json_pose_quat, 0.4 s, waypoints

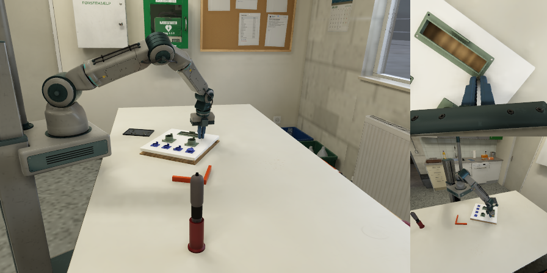R 653 -71 47, 7 18 -98, 93 -37 0, 6. Base. Camera -253 -1186 569, 60 72 -34, 77 -64 2
{"arm": {"position": [0.653, -0.071, 0.047], "rotation": [0.056, -0.825, -0.556, -0.082], "gripper": 0.006}, "base": [0.000, 0.000, 0.000]}

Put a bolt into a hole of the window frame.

{"arm": {"position": [0.654, -0.071, 0.045], "rotation": [0.052, -0.825, -0.557, -0.080], "gripper": 0.021}}
